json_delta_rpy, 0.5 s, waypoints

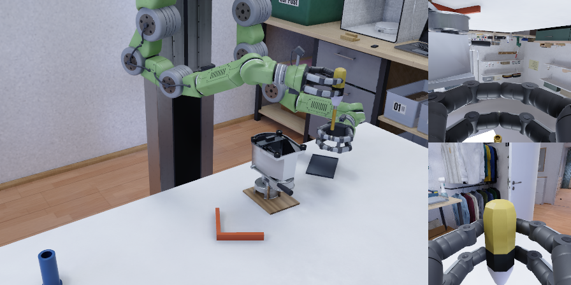R 621 87 1138, 79 61 -7, 62 -79 1, 26, tips 19 -21 145, 18 21 146, -18 21 146, -18 -21 145. L 625 87 942, 44 -90 -4, 90 44 -1, 0, tips 18 6 129, 18 -5 129, -18 -7 129, -18 7 129. Base. Camera 1478 -949 1597, -73 51 -45, 57 82 1

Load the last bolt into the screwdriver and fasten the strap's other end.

{"right": {"position": {"x": 0.1, "y": 1.5, "z": 0.5}, "rotation": {"roll": 0.0, "pitch": 0.1, "yaw": 5.7}, "grip": 0.09, "thumb": {"thumb_x": 0.0, "thumb_y": 32.2, "thumb_z": -16.2}, "index": {"index_x": 0.0, "index_y": -45.9, "index_z": -30.0}, "middle": {"middle_x": 0.0, "middle_y": -45.9, "middle_z": -30.0}, "ring": {"ring_x": 0.0, "ring_y": 44.1, "ring_z": -26.1}}, "left": {"position": {"x": -0.4, "y": -0.1, "z": -0.3}, "rotation": {"roll": 0.1, "pitch": -0.3, "yaw": -5.5}, "thumb": {"thumb_x": 0.0, "thumb_y": -4.0, "thumb_z": -2.5}, "index": {"index_x": 0.0, "index_y": 6.0, "index_z": -3.5}, "middle": {"middle_x": 0.0, "middle_y": 7.6, "middle_z": -4.2}, "ring": {"ring_x": 0.0, "ring_y": -7.4, "ring_z": -4.1}}, "base": {"forward": 0.2, "left": -0.2, "turn_left": 0.0}}
